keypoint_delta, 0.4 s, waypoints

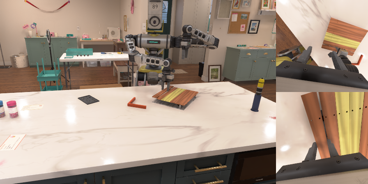R 224 505 1478, 0 100 0, 84 0 -54, 34. L 371 266 1564, 0 100 0, -49 0 -87, 66. Base. Camera 559, 1 34 94, 100 -2 0

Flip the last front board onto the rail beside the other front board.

R502502498509500494492500505 L500500500 B500500500
